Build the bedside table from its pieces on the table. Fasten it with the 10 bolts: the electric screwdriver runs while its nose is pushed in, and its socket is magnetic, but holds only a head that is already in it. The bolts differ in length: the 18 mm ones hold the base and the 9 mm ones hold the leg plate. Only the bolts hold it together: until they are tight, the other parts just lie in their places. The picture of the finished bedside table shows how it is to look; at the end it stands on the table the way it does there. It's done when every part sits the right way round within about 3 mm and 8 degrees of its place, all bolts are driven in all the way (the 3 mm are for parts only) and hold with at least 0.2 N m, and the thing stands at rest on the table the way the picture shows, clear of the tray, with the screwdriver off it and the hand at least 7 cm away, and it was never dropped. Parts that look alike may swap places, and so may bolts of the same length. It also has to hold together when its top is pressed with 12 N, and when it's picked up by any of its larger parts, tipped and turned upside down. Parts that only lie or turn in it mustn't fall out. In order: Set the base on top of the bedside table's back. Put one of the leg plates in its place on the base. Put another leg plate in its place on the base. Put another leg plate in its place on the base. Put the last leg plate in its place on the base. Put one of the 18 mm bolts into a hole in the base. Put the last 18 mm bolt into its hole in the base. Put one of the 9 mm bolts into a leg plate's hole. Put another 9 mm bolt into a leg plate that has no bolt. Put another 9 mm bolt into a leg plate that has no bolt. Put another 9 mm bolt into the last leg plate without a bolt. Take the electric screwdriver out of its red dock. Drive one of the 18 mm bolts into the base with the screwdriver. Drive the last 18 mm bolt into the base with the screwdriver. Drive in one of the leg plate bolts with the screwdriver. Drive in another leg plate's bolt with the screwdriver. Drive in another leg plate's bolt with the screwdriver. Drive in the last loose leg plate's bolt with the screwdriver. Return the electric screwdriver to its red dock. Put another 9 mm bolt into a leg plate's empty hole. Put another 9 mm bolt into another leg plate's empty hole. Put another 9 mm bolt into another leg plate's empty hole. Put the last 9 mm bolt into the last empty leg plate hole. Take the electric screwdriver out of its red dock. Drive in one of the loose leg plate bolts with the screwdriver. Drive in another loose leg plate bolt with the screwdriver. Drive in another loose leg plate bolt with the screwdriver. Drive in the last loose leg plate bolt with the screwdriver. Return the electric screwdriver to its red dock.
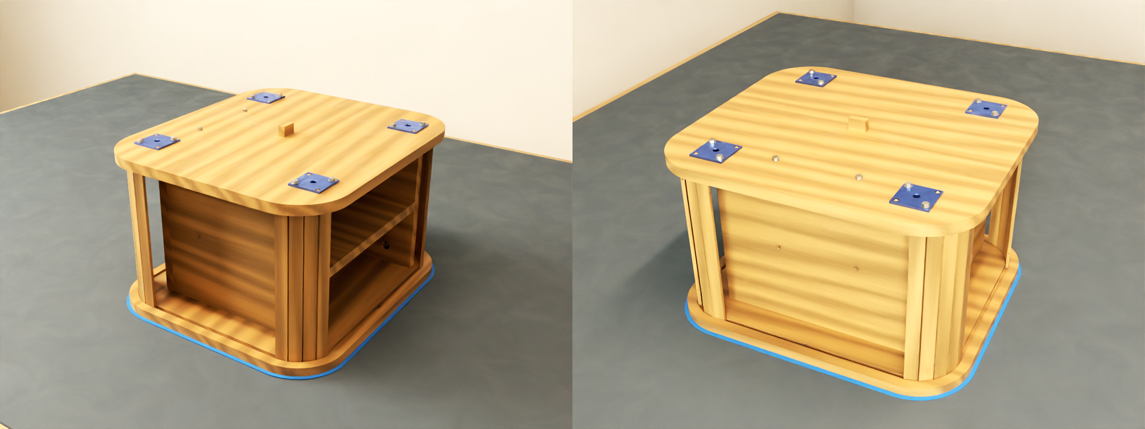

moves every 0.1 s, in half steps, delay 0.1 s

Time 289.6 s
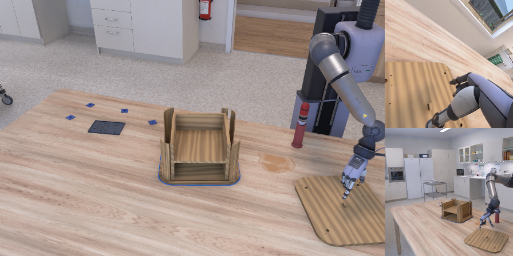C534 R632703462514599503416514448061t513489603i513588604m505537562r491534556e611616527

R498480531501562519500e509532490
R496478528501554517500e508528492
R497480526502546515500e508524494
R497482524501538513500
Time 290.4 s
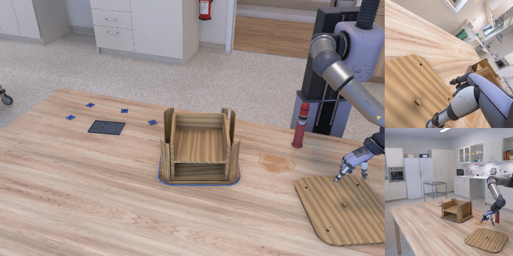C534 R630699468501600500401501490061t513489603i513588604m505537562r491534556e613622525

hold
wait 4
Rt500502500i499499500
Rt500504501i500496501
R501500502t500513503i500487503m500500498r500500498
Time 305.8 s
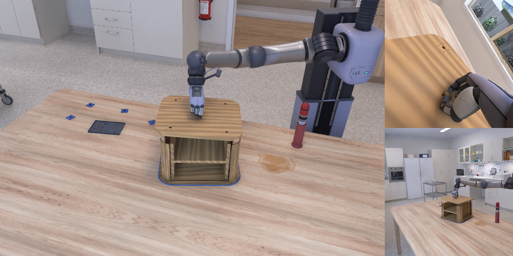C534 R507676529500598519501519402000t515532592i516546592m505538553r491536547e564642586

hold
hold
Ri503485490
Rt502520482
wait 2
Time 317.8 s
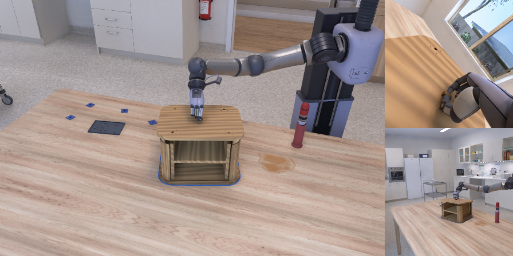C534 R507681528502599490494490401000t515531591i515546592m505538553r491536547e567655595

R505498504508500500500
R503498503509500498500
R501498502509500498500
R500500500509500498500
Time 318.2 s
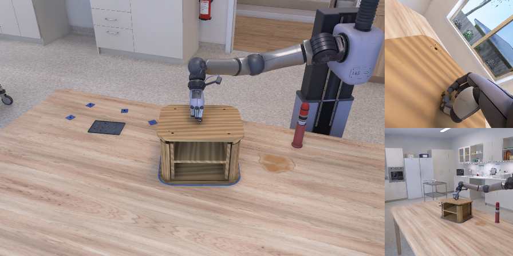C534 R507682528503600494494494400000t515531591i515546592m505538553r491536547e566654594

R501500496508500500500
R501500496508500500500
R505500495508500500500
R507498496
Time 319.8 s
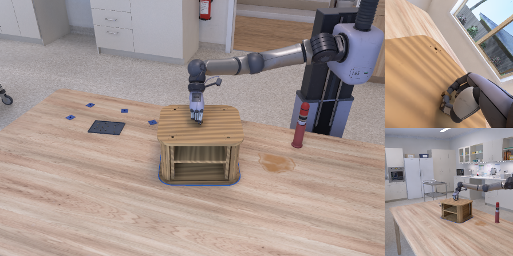C534 R507684527503600500494500400000t515532591i516546592m505538553r491536547e566652593

R500494500
R502494501
R504496499
R506498502
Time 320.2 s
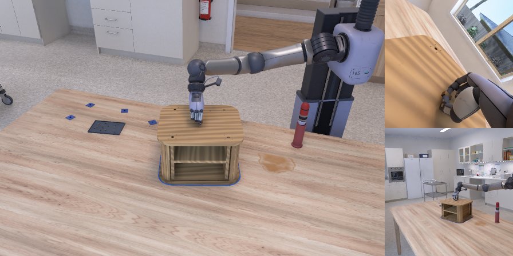C534 R507684527503600500494500400000t515531591i516546592m505538553r491536547e565651592

R506500502
hold
hold
hold
Rt503519487
hold
Ri504483486
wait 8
R503502503t502516489i503485488
Rt501507496i502493496
Rt500499500i500501500
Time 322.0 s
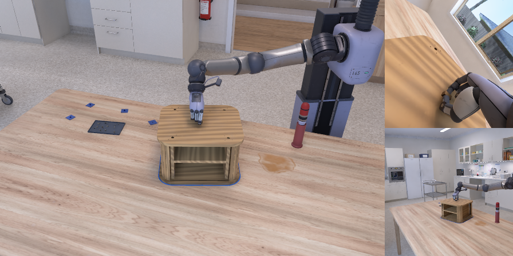C534 R507684527503600499494500400000t515531591i516546592m505538553r491536547e566652593

Rt500498500i500502500
Rt500496500i498504500
R504500501t500495500i499504500
Rt499491500i498509500m500499504r500499503
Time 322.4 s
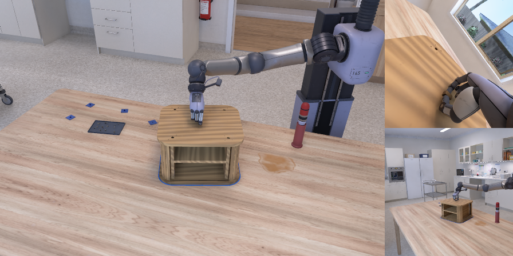C534 R507685528503600500494500400003t515528591i516550592m505538553r491536547e566652593

Rm500500505r500498505
Rt500496500m500500505r500498506
Rm500500505r500499505
Rm500500504r500499504
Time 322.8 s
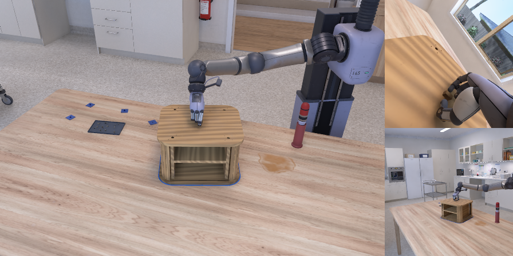C534 R507685528503600500494500400013t514522591i514557592m505537558r492534552e566652593

Rm500499504
hold
R502490499r500500501
R502478499
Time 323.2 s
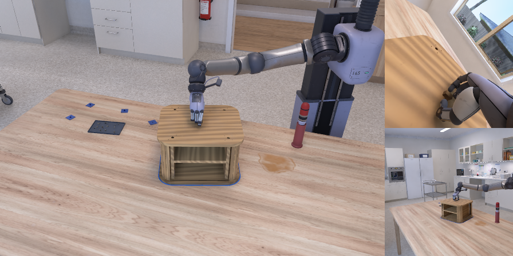C534 R507684528503600500494500400012t515522591i514557592m505536562r492533555e566652593

R494458498501500502500
R485440496501500504500
R480438497502500507500
R483446495
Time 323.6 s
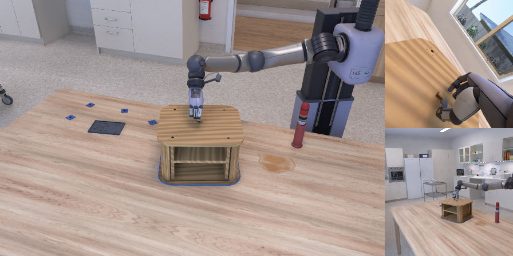C534 R505677527501600500494500400012t515522591i514557592m505536562r492534555e565647591

R490464497
hold
hold
hold
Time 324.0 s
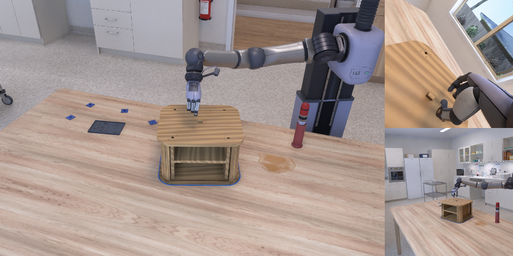C534 R504673527500600501494501400012t515522591i514557592m505536562r492534556e564644589

hold
R502498499
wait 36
B500497497
B499490491
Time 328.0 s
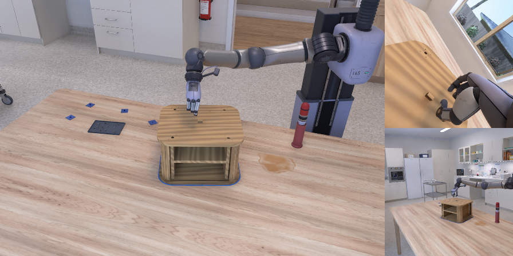C534 R503673527500600501494501400012t515522591i514557592m505536562r492534556e564644589

B499482483
B498473474
B498465467
B497458460
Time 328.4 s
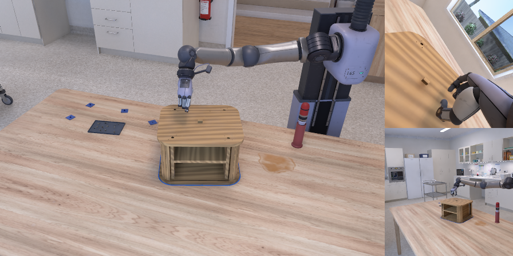C534 R490673537500600501488501401012t515522591i514557592m505536562r492534556e551644596

B496452454
B495446448
B494441443
B493437438
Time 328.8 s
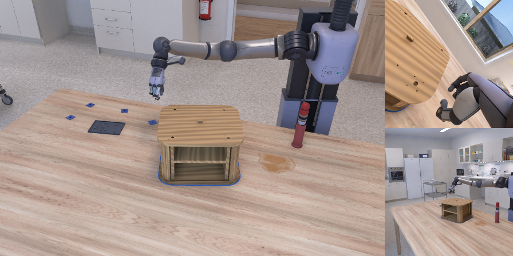C534 R459673563500600501474501403012t515522591i514557592m505536562r492534556e528644615

B493434435
B493431433
B493429432
B492429432
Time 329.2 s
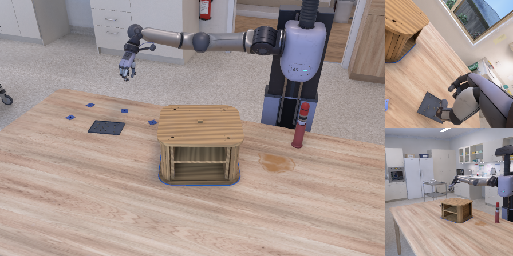C534 R425673606500600501456501410012t515522591i514557592m505536562r492534556e501644644

B492430432
B493431433
B494434436
B494438440
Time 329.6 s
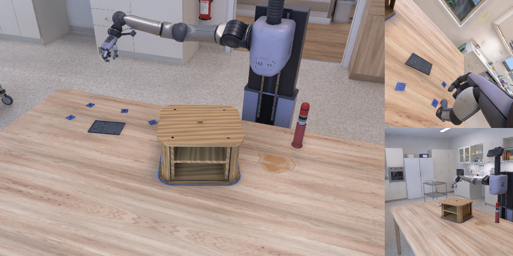C534 R398673658500600500438501421012t515522591i514557592m505536562r492534556e481644678

B494442444
B495447448
B496453454
B497460461
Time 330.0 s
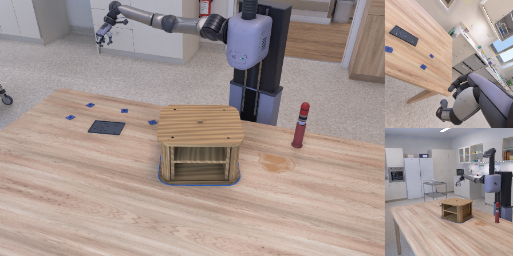C534 R385673702500600500426501432012t515522591i514557592m505536562r492534556e471644708

B497467468
B498475476
B499483484
B500491492
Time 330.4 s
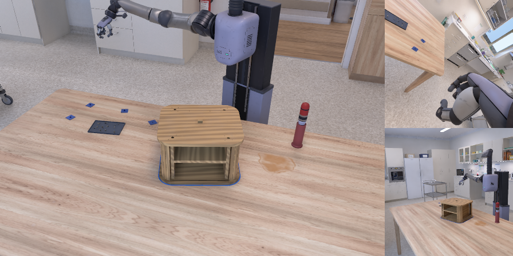C534 R380673727500600500421500439012t515522591i514557592m505536562r492534556e467644723

hold
hold
hold
hold
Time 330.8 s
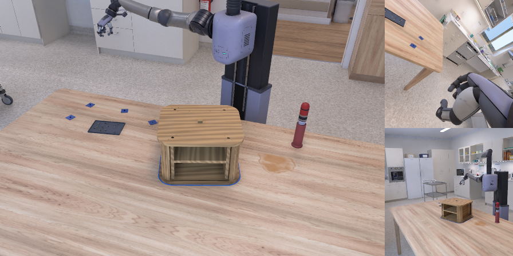C534 R380673729500600501420501440012t515522591i514557592m505536562r492534556e467644723

hold
hold
hold
hold
hold
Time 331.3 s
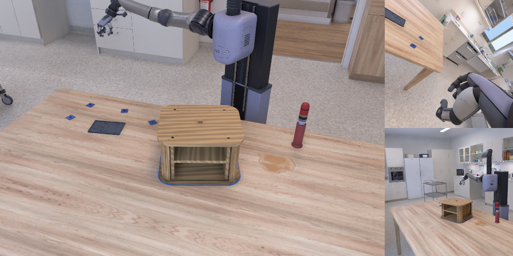C534 R380673729500600500420501440012t515522591i514557592m505536562r492534556e467644723

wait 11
Rt499497500i500502500
R502492499
R501484498
R501470498t499493499i499507499
R501456496t500498500i500502500
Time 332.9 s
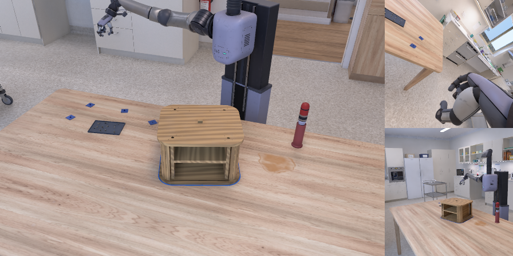C534 R380671729500600500420501440017t514518591i514560592m505536562r492534556e466643723

R503456497t499493500i499507500
R503462497i499505500
R503474497
hold
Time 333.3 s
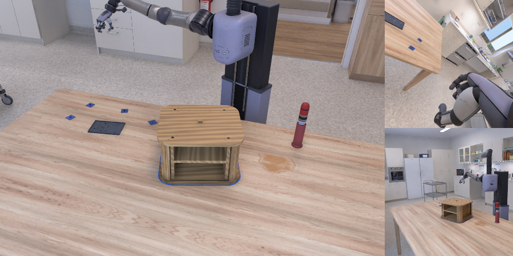C534 R380665729500600500420500440026t513513591i513566592m505536562r492534556e465641722

Rt500499500
R501496498
hold
hold
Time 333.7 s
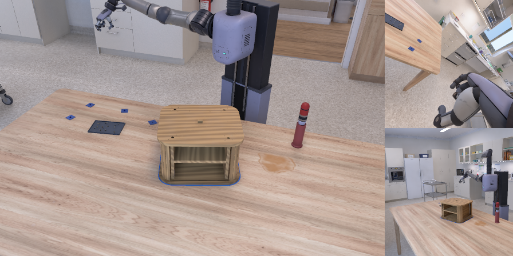C534 R380664729500600500420501440028t513511591i513568592m505536562r492534556e465641722

hold
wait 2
R497490487501496502500
R487470457502488507500
R475440410503474511500
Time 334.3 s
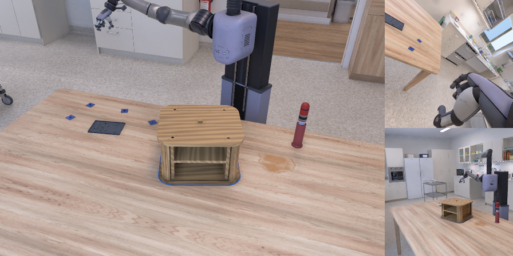C534 R380664728500600501421500439028t513511591i513568592m505536562r492534556e465640722

R465412349504458516500
R469396286503440518500
R486394224504424516500
R519408171504410509500
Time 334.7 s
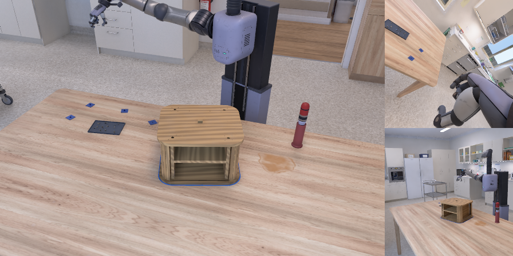C534 R374648699490599502442496419028t513511591i513568592m505536562r492534556e459631716

R565438136502400499500
R616480123502396484500
R667522135502396469500e455428373
R709560170506402456500e463438365
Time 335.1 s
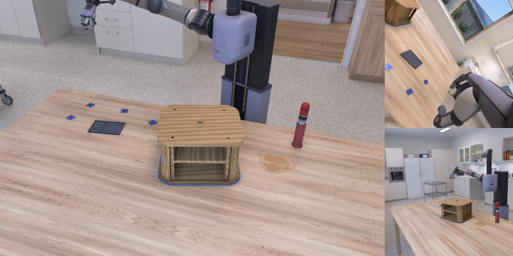C534 R384641649492600500485499401028t513511591i513568592m505536562r492534556e452618700

R733584223509414444500e473450366
R742596281513428439500e482464370
R728596338515442440500e490476381
R700586386517456447500
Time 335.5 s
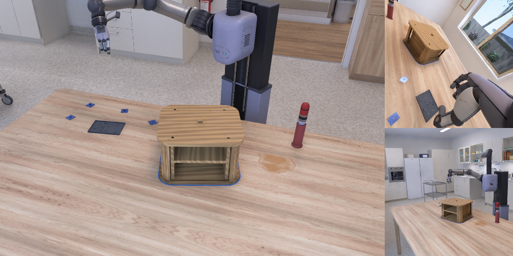C534 R420653606518598508531502405028t513511591i513568592m505536562r492534556e448611680

R662570425514468456500e498494418
R614548455511480468500
R569528478
R534512491
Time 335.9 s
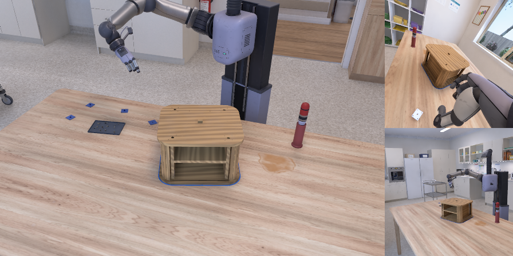C534 R445664595537591521548500412028t513511591i513568592m505536562r492534556e448610669

hold
R506500500501500498500
hold
hold
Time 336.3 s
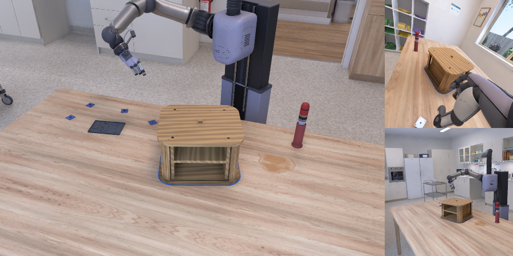C534 R447665594539589522548500413028t513511591i513568592m505536562r492534556e448611669

R502498499
hold
R502504499
R502516501
R504538501
R504568501
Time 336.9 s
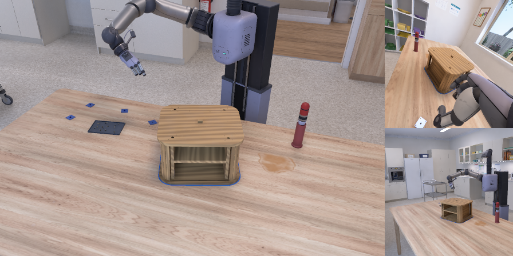C534 R447667594540589522548500413028t513511591i513568592m505536562r492534556e448611668

R504596499
R504620501
R504634501
R503640503
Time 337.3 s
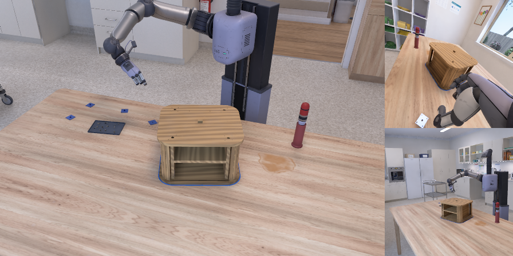C534 R448681594540589522549500413028t513511591i513568592m505536562r492534556e446618665

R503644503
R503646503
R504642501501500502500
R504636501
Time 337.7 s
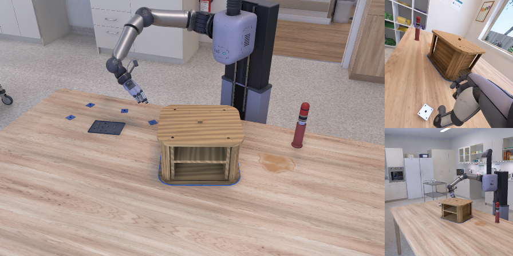C534 R448704594540589522548500413028t513511591i513568592m505536562r492534556e445630660

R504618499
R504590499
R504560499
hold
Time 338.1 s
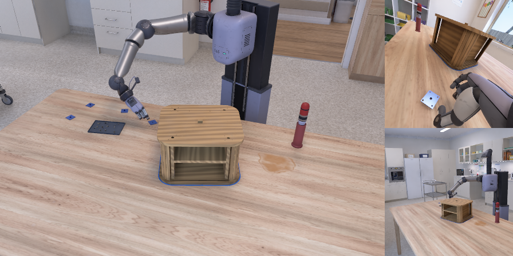C534 R448723594540589523549501413028t513511591i513568592m505536562r492534556e446640655

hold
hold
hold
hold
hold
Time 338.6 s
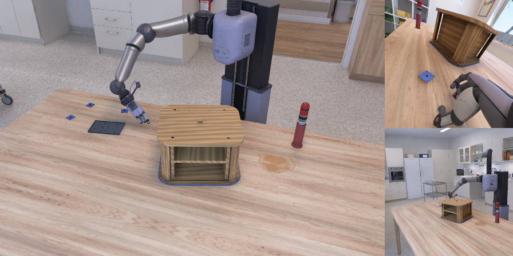C534 R448725594539589522549501413028t513511591i513568592m505536562r492534556e447642654

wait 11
R509500498
R519500497500502500500
R540500492500504500500
R564502487498506499500
R573502485498508499500
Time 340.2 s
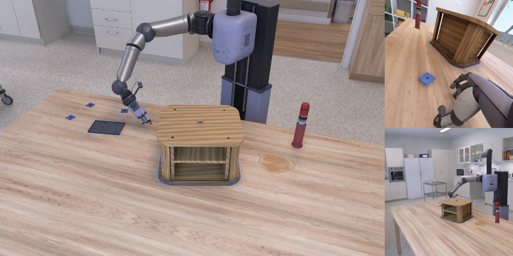C534 R453725593540589522547500412028t513511591i513568592m505536562r492534556e446640655

R568504486
R548502491500506500500
R528502495
hold
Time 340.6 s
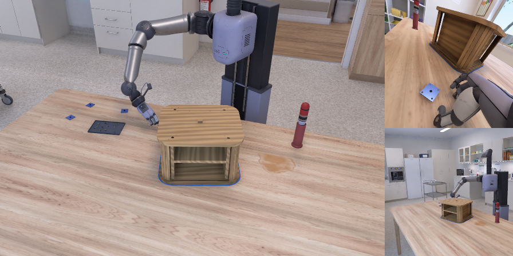C534 R461726591541589520544500410028t513511591i513568592m505536562r492534556e446639656

hold
R504498499
hold
hold
hold
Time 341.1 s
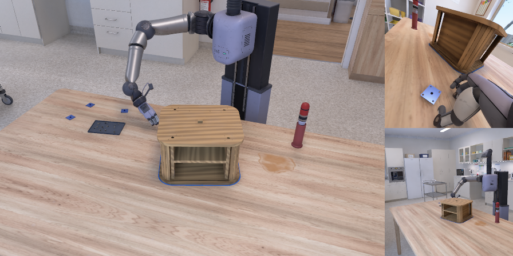C534 R462726591541589520544500410028t513511591i513568592m505536562r492534556e446639656

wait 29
R502494501
R500484500
R500466500
R500440500
R502416501
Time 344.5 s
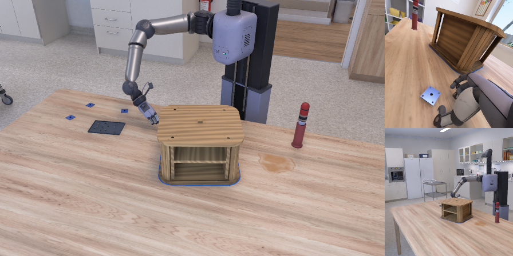C534 R462723591541589520544500410028t513511591i513568592m505536562r492534556e445636657

R500394500
R500382500
R500374500e502430538
R502370501
